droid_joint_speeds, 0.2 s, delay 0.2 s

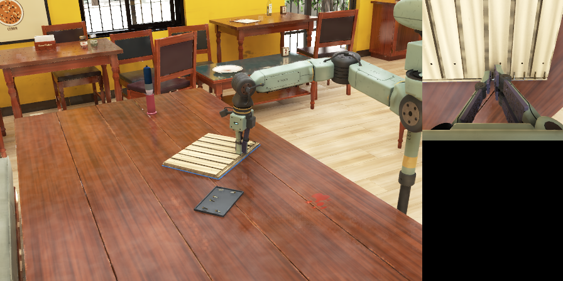R joints 97 98 -95 89 -88 83 48, 576 -472 33, 2 -11 -99, -82 -57 5, 6. Torso joints 598. Base. Camera 1226 836 690, -35 -85 -39, -92 40 -5

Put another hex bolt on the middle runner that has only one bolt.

[0.00, 0.00, 0.00, 0.00, 0.00, 0.00, 0.00, 0.82, 0.000, 0.000, 0.000, 0.00]
